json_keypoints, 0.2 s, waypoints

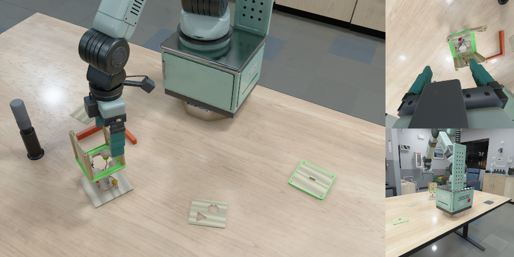R 466 -32 233, 7 -5 -100, -55 -84 1, 94. Camera 950 440 893, -63 -34 -70, -48 88 1
{"arm": {"points": [457.2, -25.5, 352.4, 496.9, 15.9, 232.5, 434.6, -79.6, 233.1]}}

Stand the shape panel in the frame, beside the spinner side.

{"arm": {"points": [442.0, 24.2, 349.4, 485.0, 62.8, 229.8, 412.6, -25.2, 229.6]}}
